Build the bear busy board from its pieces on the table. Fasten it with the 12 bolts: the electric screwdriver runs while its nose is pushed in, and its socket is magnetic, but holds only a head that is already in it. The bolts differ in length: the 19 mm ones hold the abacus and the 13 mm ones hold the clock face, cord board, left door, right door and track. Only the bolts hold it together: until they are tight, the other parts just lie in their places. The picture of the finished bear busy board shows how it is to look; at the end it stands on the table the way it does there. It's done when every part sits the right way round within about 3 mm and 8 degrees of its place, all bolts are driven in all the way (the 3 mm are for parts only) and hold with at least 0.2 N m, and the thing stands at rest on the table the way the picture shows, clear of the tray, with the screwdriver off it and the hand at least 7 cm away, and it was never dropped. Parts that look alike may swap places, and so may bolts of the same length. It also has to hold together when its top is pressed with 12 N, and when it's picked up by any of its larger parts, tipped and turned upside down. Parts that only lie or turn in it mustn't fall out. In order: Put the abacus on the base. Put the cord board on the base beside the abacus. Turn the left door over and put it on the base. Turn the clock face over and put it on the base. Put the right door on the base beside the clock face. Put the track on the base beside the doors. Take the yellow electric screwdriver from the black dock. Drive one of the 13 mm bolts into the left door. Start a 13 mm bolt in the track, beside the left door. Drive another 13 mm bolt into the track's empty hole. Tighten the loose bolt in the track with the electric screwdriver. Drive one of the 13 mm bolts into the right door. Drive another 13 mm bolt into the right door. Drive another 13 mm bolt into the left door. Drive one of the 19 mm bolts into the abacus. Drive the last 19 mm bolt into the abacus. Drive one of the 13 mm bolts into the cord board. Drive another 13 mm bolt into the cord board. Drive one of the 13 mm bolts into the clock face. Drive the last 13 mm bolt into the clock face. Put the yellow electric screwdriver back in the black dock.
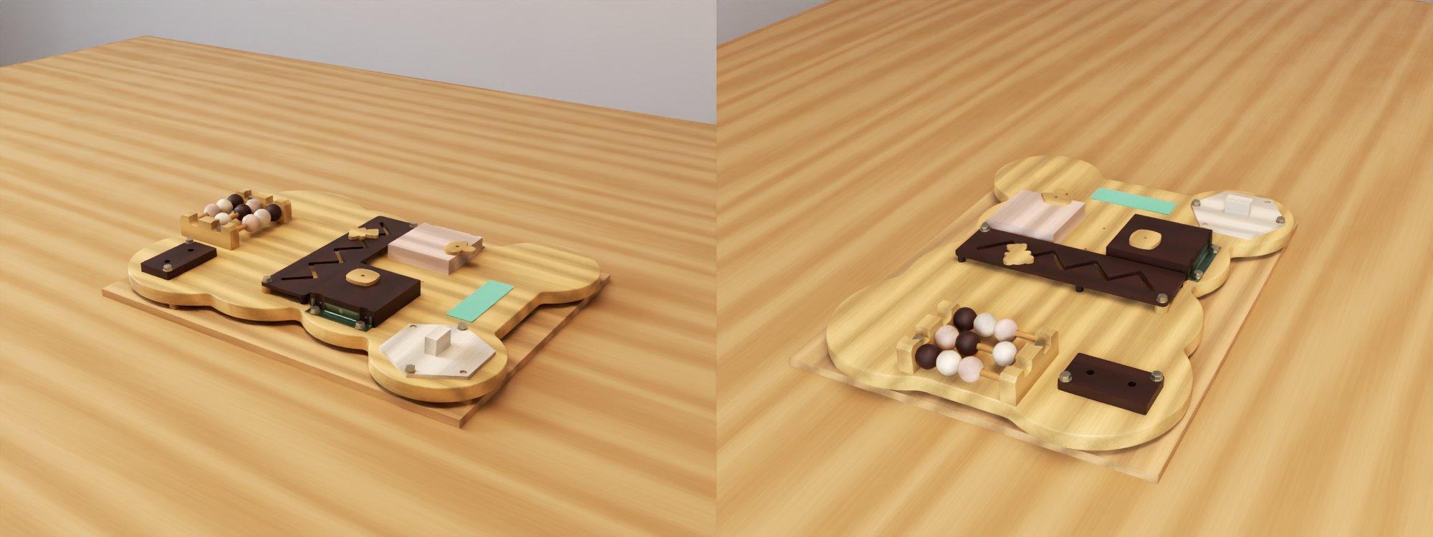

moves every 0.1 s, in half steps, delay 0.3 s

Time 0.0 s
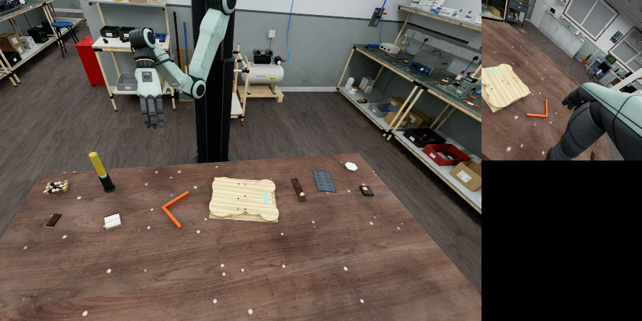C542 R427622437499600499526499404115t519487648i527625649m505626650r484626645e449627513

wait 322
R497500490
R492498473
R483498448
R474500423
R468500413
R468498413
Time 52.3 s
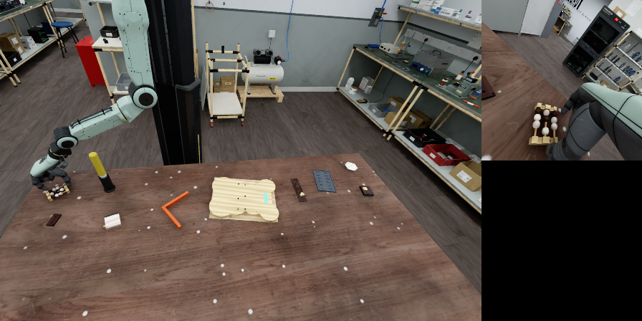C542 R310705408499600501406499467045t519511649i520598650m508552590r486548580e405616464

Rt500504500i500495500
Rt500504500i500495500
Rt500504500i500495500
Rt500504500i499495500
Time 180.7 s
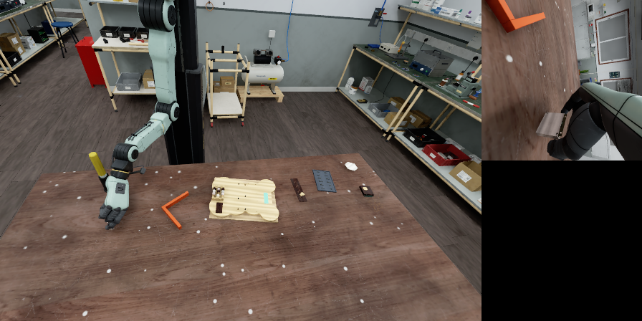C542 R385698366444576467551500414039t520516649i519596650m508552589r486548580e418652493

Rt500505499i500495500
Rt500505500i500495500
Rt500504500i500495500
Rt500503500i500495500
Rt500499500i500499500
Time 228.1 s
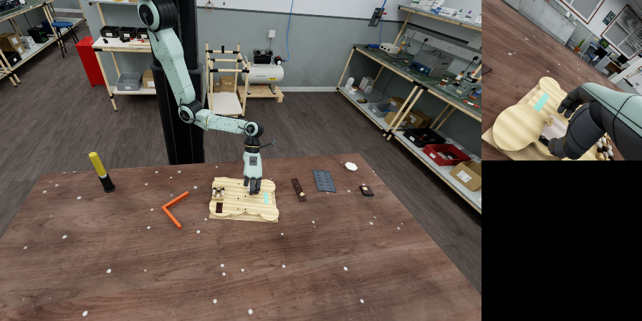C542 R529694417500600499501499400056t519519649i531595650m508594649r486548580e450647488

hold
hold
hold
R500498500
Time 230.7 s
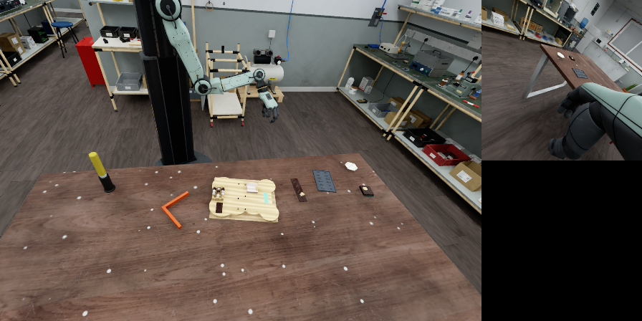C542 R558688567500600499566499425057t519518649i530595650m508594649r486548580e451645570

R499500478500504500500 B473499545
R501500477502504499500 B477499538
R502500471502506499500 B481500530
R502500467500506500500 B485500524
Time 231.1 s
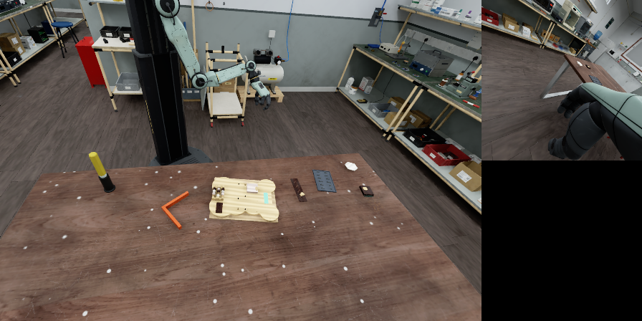C542 R548688601500600499577499436057t519518649i530595650m508594649r486548580e443646587

R502500467501506502500 B489500519
R504500470501506502500 B494500512
R504500470500504500500 B501500507
R504502475500504500500 B509500511
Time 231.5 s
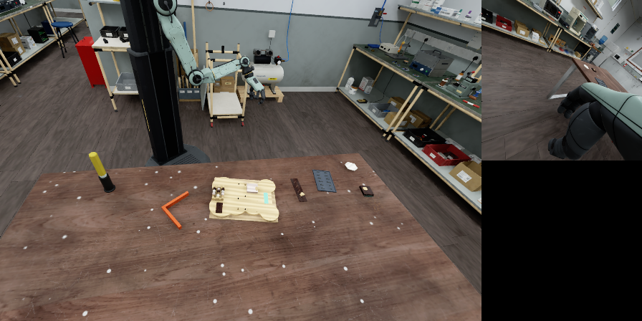C542 R541688613501600500579499439057t519518649i530595650m508594649r486548580e437646594

R502502495500500500500 B519500521
R498500522500496500500 B528501532
R495502537498494501500 B537501541
R494502540498492501500 B545502547
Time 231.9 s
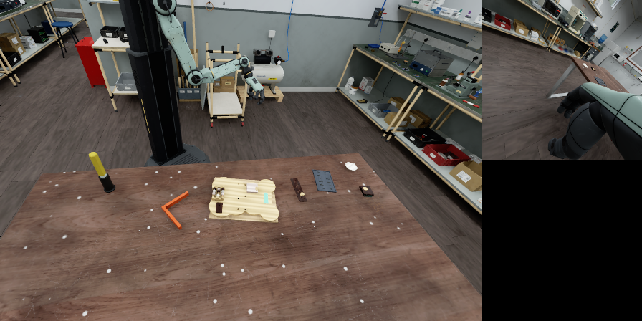C542 R543688610500600500579500438057t519518649i530595650m508594649r486548580e440646591

R493502533500492500500 B551503553
R492502527500494500500 B555503557
R493500520501496502500 B557503558
R495500512 B557504559
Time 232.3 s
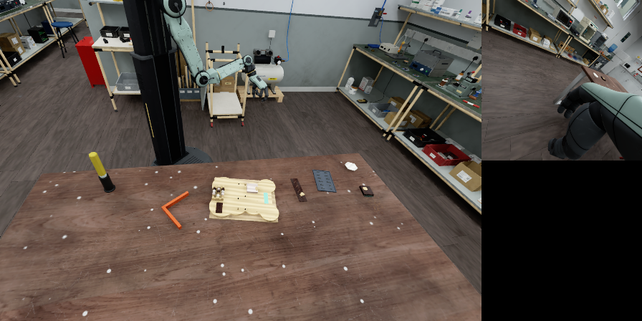C542 R551688626501600499589499454057t519518649i530595650m508594649r486548580e454646589

R497500506500498500500 B556504558
R500500500 B554503552
R506500490500502500500 B548503546
R512500484502504499500 B541502542
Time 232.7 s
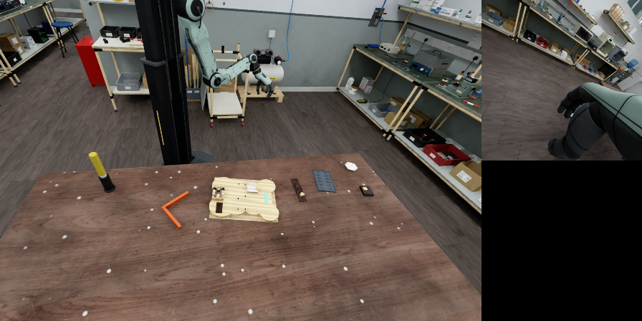C542 R560688643500600500596500473057t519518649i530595650m508594649r486548580e474646586

R513498482502506499500 B533502532
R516498475500506500500 B525501523
R520500471500508500500 B515501513
R525500466500508500500 B506501504
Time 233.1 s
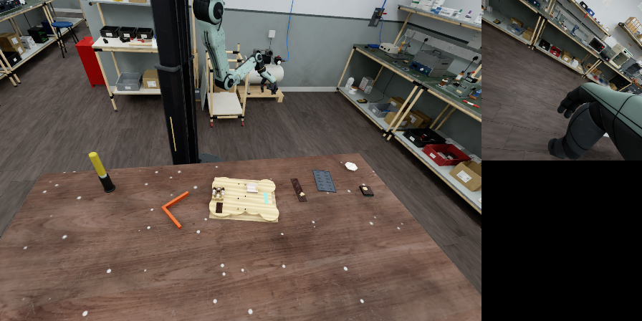C542 R570688652501600500599499485057t519518649i530595650m508594649r486548580e490646585

R523498467499508498500 B506501494
R522496465499508498500 B514501485
R526500465500508500500 B523500476
R532504462501508502500 B532500466
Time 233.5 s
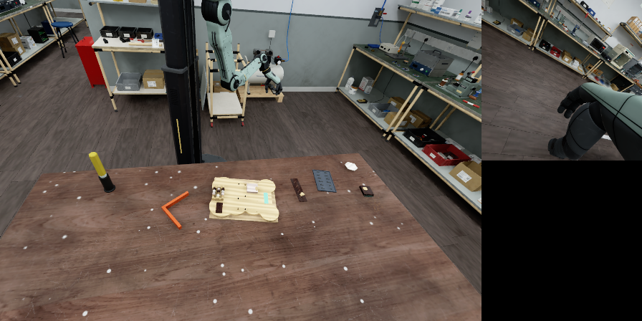C542 R578689648500600500599500483057t519518649i530595650m508594649r486548580e495646582

R529502461501508502500 B540499459
R520500466500508500500 B546499452
R515500469499508498500 B551498447
R511500474500506500500 B556497443
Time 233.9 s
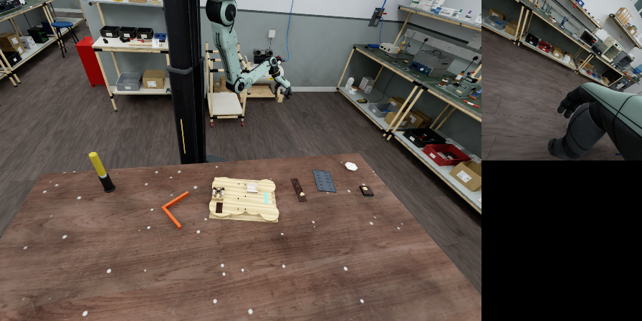C542 R600688627500600500595500470057t519518649i530595650m508594649r486548580e511647573

R510500476500504500500 B558497441
R506500483 B559497441
R501500493500502500500 B559496441
B558496442
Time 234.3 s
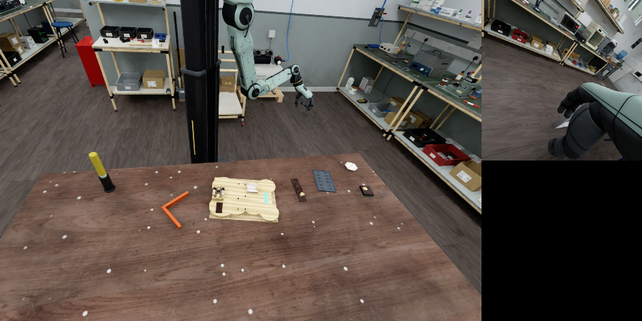C542 R633688589500600500587500450057t519518649i530595650m508594649r486548580e536647554

R497498504 B554497448
R497498511500496500500 B549497453
R495498521 B543498458
R495498523499496498500 B536498467
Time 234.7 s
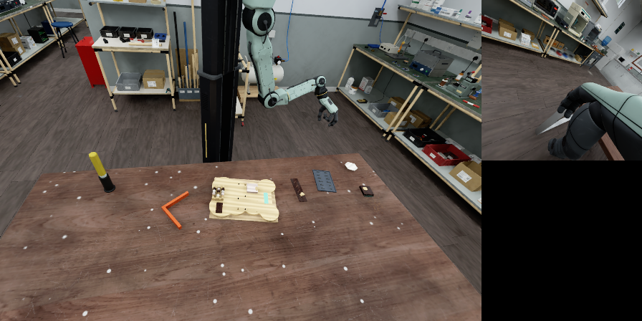C542 R661688548500600500576500434057t519518649i530595650m508594649r486548580e558647532

R494498531499494498500 B528498474
R496498534500492500500 B519499482
R497498540500492500500 B510499493
R496498543500494500500
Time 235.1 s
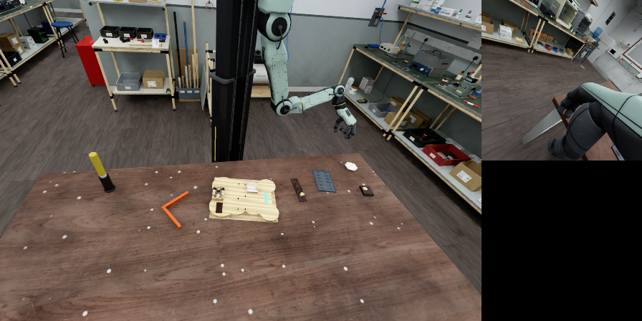C542 R675688521500600500569500428057t519518649i530595650m508594649r486548580e570647517

R497498536500494500500
R497498520
R499500507500498500500
hold
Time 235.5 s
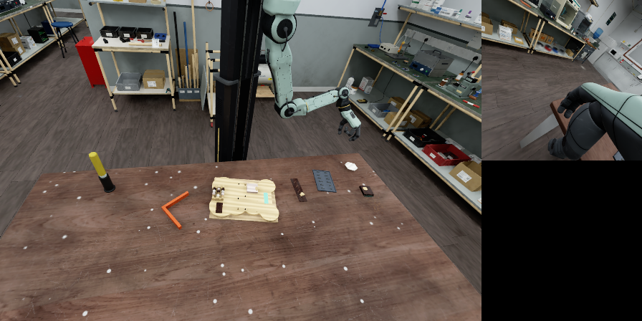C542 R677688524500600500572500430057t519518649i530595650m508594649r486548580e572646517

hold
hold
hold
hold
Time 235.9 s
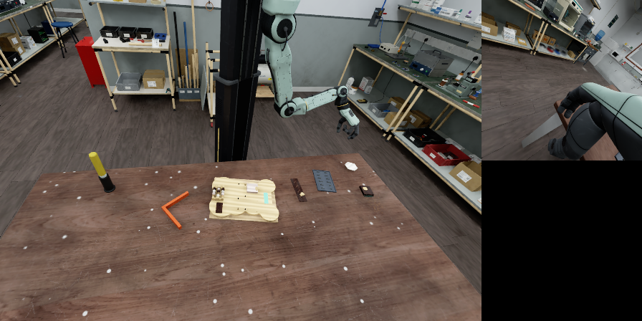C542 R677688526500600500573500431057t519518649i530595650m508594649r486548580e572646517

hold
B500500500
hold
hold
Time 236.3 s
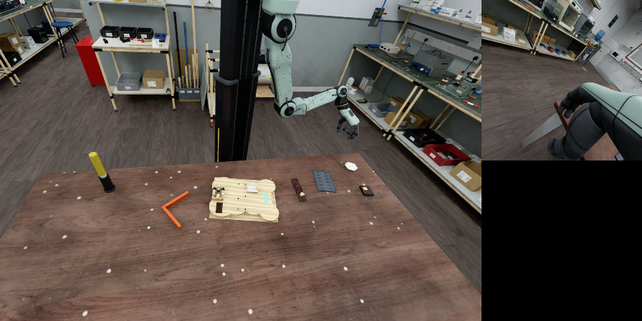C542 R677688526500600500573500431057t519518649i530595650m508594649r486548580e572646517

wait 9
Rt500498500i500502500m500498500
Rt500491501i498507501m499485494
Rt500483502i495519502m499470476
Rt501480500i494526499m500463456
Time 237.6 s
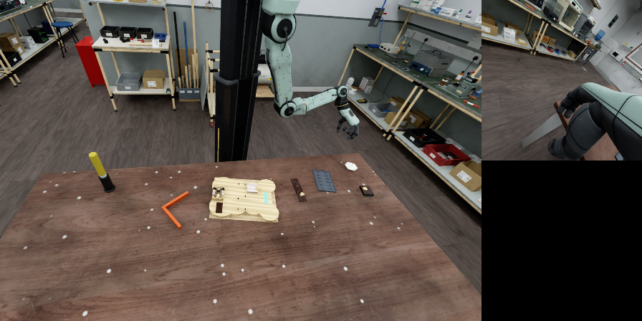C542 R677688526500600500573500431057t519518649i530595650m508594649r486548580e572646517

Rt501483499i492521497m501475452
Rt501488498i494511497m501490471
Rt500490498m501497488
Rm500500494
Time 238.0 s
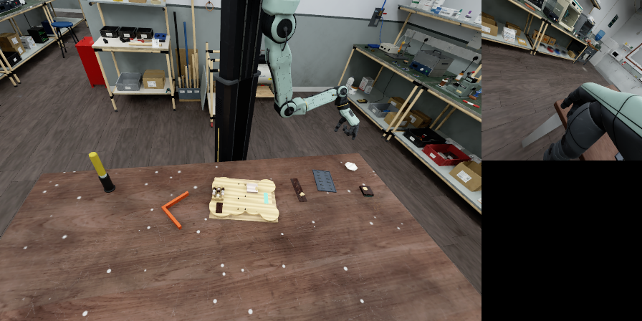C542 R677688526500600500573500431072t520497650i524622650m507554605r486548580e572646517

hold
hold
R501500497498498501500t499502501i499497501
R499500487494494501500t499506501i499494501
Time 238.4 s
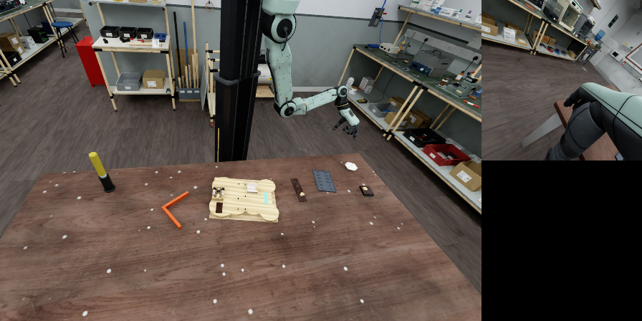C542 R677688526500600500573500431082t520487648i520624649m508552590r486548580e572646517

R498500476490490503500t500509501i500491501
R498500462485482506500t500511501i500490500
R496500452481478506500t500509501i500490500
R495500446478476505500t500506500i500490500
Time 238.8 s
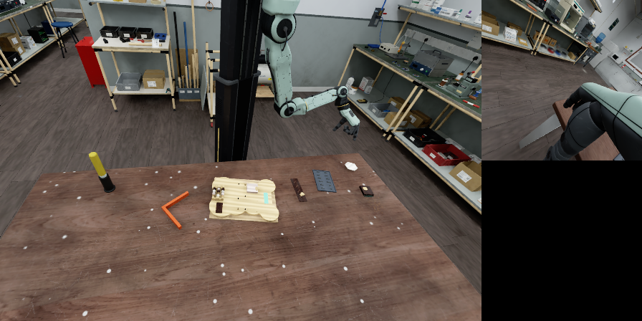C542 R677688523499600495576498435074t519492648i519617650m508552590r486548580e571647517

R491502443476474506500t500504499i500495500
R493502442476472506500t500502498i500496500
R494504444474472507500t500506499
R494504444474474507500t500503500
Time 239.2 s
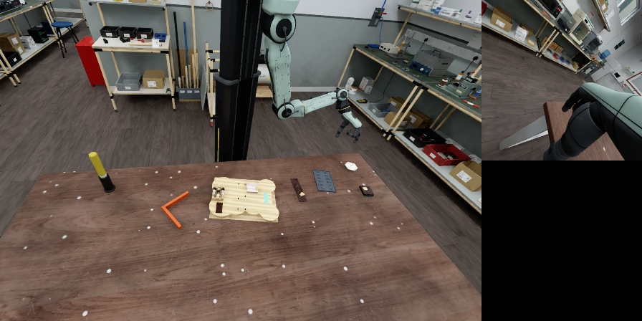C542 R676688510496598478587493451057t520502649i520605650m508552590r486548580e567648514

R493504442476474506500t500504500
R496504443475474505500i500498500
R497504445475474505500t500507500i500493500m500500497r500501498
R494504444476472506500t501512500i501487500m500499496r500500496
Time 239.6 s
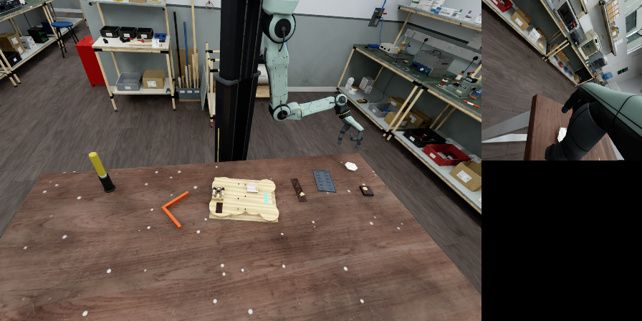C542 R674689497497591459596491472052t520507649i520603650m508552590r486548580e562650511

R494504444476472506500t500500499i500502500m500500501r500500501
R493504442476474506500t500496500r500500502
R493502442476474506500
R493502447476476506500
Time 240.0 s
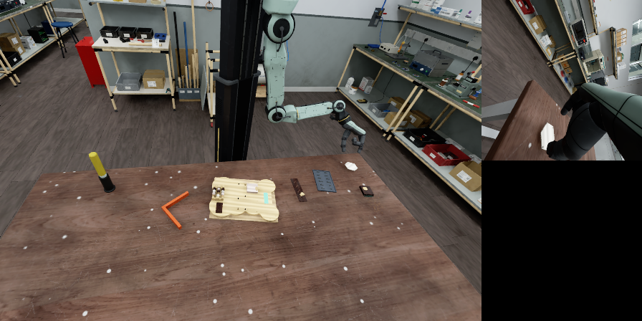C542 R673689483503582443600493495038t520516649i520594650m508552587r486548578e556651508

R494502455480480504500
R494504469486484503500
R496502480492490502500
R499500489496496500500
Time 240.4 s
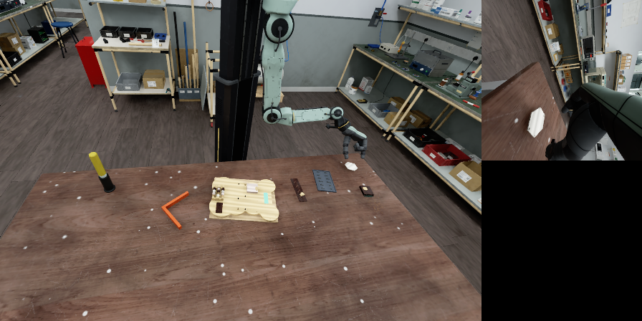C542 R672689471510571431599499514049t520509649i520602650m508552590r486549580e552651507

hold
hold
hold
hold
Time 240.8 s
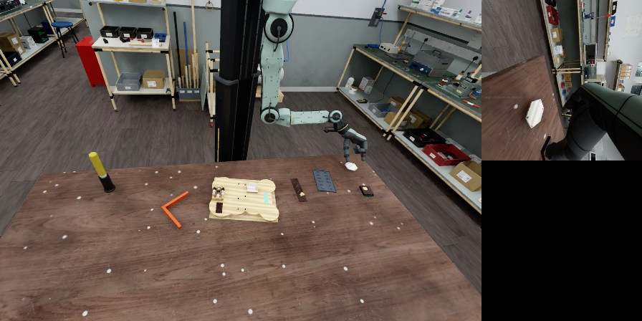C542 R672689468513568428598500518049t520509649i520602650m508552590r486549580e550652506

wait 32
R502514508
R506530515
R508544523
R510552526
R507548521
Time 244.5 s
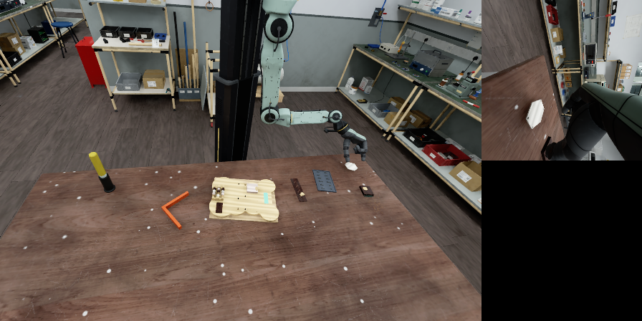C542 R672692469513569428598500518049t520509649i520602650m508552590r486549580e551652507

R505540509
R502532504
R499522503
R498512501
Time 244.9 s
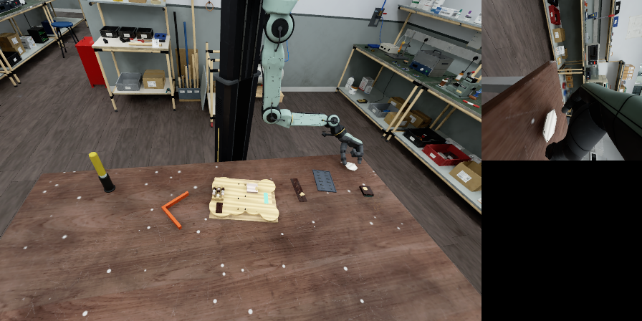C542 R674702474513568428598500518049t520509649i520602650m508552590r486549580e553651507

hold
hold
hold
hold
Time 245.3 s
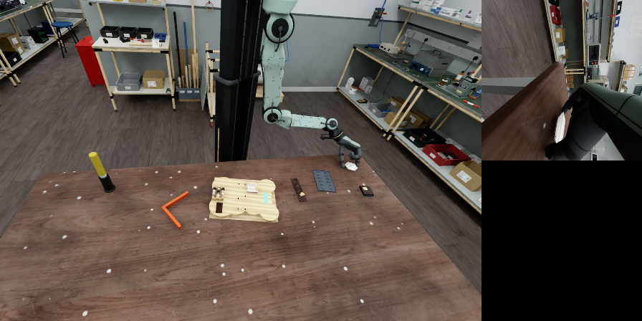C542 R674706474513568428598500518049t519509649i520602650m508552590r486549580e553651507

hold
hold
R500498500
R502496499
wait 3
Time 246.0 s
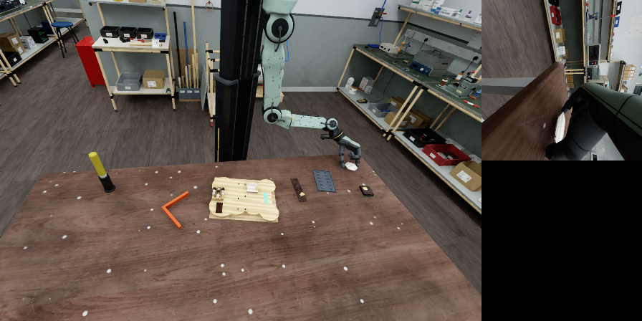C542 R674706474513569428598500518049t520509649i520602650m508552590r486549580e553651507

hold
hold
hold
hold
R498498501
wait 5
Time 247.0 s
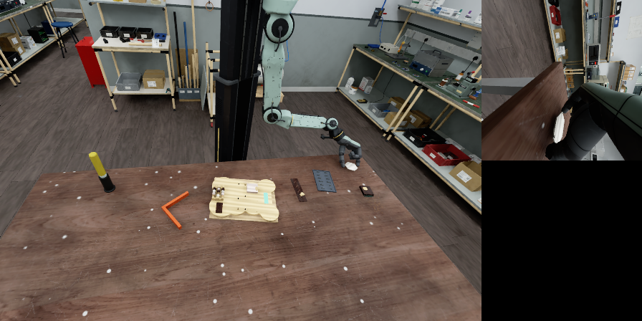C542 R674706474513568428598500518048t520510649i520602650m508552590r486549580e553651507

Rt500502500
Rt500505500i500496500
Rt500505500
Rt500505500i500496500
Rt500504500i500496500
Rt500504500i500495500
Rt500504500i500495500
Rt500499500i500500499
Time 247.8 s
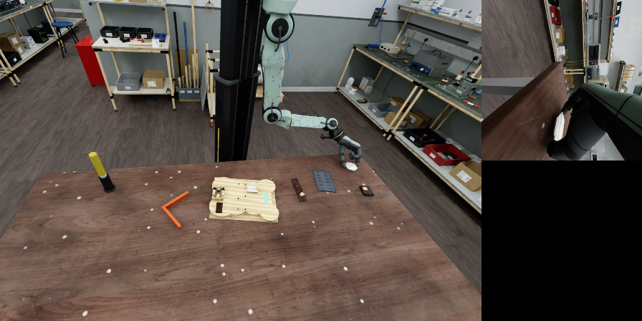C542 R674706474513568428598500518040t519516649i520597650m508552590r486549580e553651507

Rt500503500i500497500m500500498r500500499
Rm500500496r500500496
Ri500496500
Rt500504499m500500496r500500496
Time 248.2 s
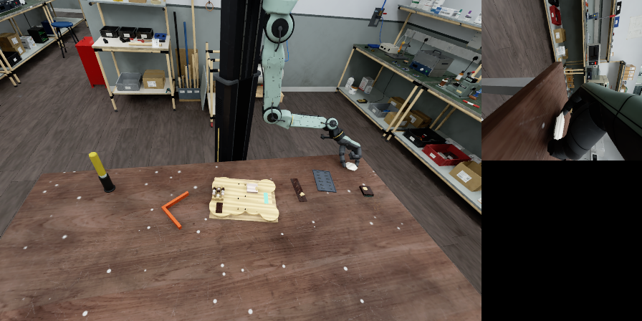C542 R674706474513568428598500518038t519516649i520595650m508553590r486549580e553651507

Ri500496499m500500496r500501497
hold
hold
Ri501496500
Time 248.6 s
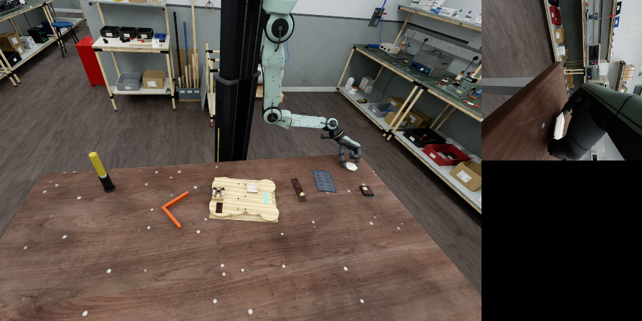C542 R674706474513568428598500518037t519517649i519595650m508553584r486549575e553651507

hold
hold
hold
hold
hold
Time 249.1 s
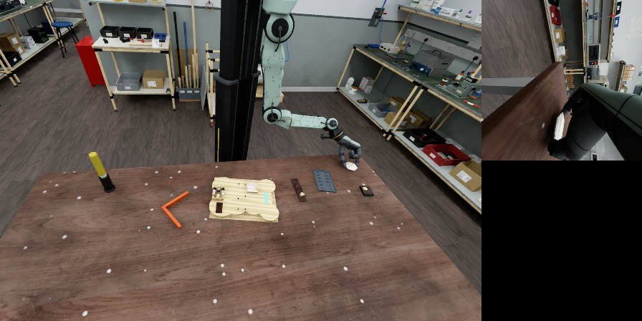C542 R674706474513568428598500518037t519517648i520594650m508553583r486550574e553651507

hold
Rt501504500
R502490499
R502476499
R501456502
R501440502503500501500
R502442499511504499500t500504500
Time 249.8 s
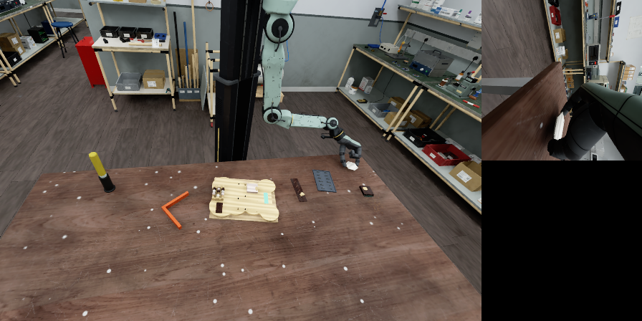C542 R675703474513568428598500518037t520517648i520594650m508553583r486550574e553651507

R504458498520508496500
R504472498527510492500
R504482495531512490500
R503486496534512491500
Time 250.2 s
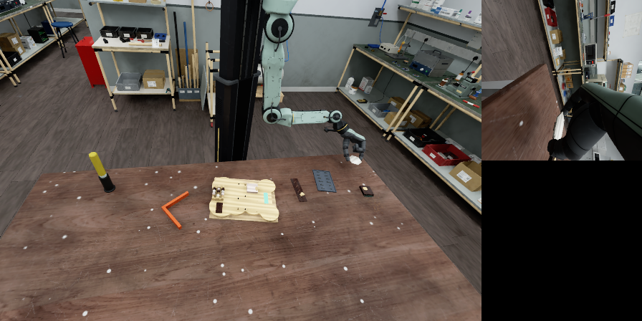C542 R675692475513574434599497516037t520517649i520594650m508553583r486550574e553651507

R503486496534512491500
R503486496534512491500
R503486496534512491500
R501486497534512491500
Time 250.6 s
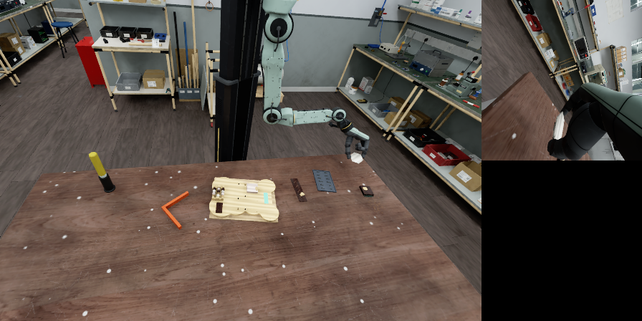C542 R676689475514587453599487505037t520517649i520594650m508553583r486550574e553651506

R501488497534512491500
R501490497534512491500
R503488496534512491500
R502488495534512491500
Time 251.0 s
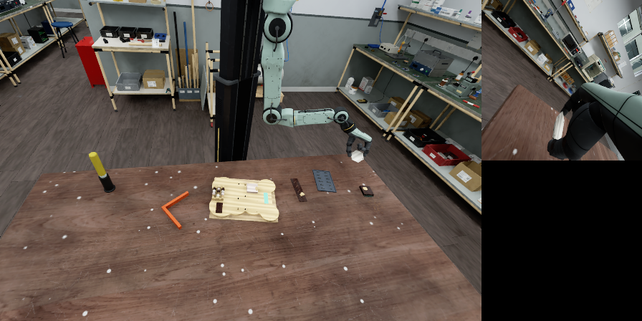C542 R676686475517596476598480491037t520517649i520594650m508553583r486550574e553651504

R502490495534512491500
R503492496534512491500
R501492497534512491500
R501492497534512491500
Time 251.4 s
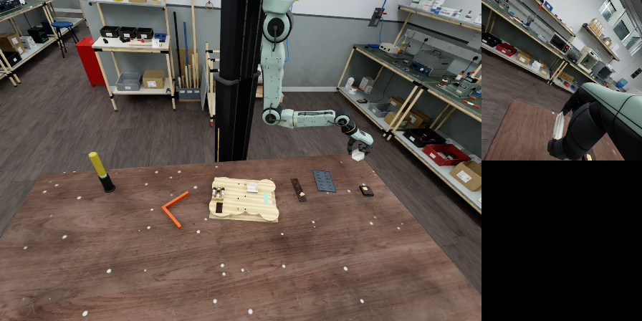C542 R677684475524597500594477476037t520517649i520594650m508553583r486550574e553651503

R501492497534512491500
R502500499533512489500
R502512499533510489500
R502520499533510489500
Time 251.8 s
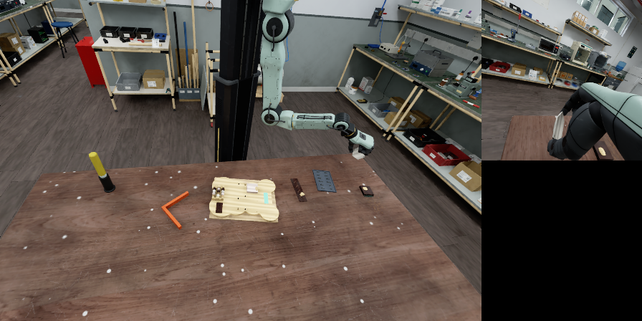C542 R678682476532592523590478462037t520517649i520594650m508553583r486550574e552651502

R504524498533512486500
R504528498533512486500
R504528498532512487500
R504526500532512487500
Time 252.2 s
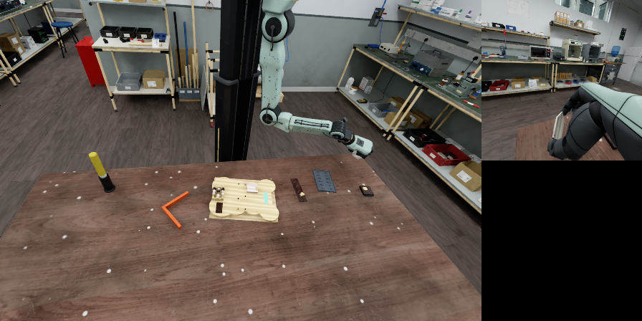C542 R679685477543580542584482449037t520517649i520594650m508553583r486550574e550651502

R504526500532512487500
R504528500533512486500
R506528503533510486500
R505526504530510488500
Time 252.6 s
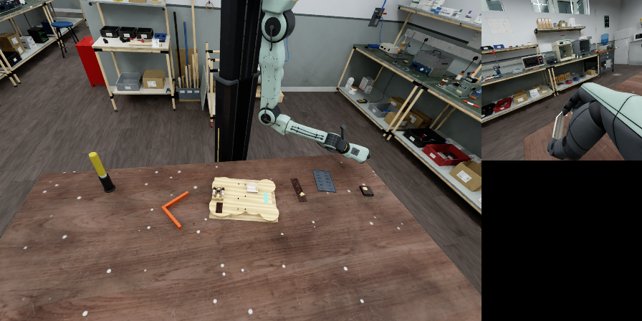C542 R680690477554563556578488438037t520517649i520594650m508553583r486550574e549651502

R503522501526510490500
R499520498518506492500
R495520496510504497500
R488520491t499504500
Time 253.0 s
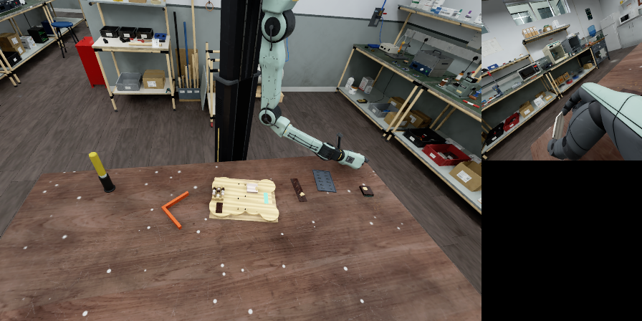C542 R682695478564543564572497430037t520517649i520594650m508553583r486550574e551651501

R484518484
R480514481
R479510479
R479510479498500501500t501504500
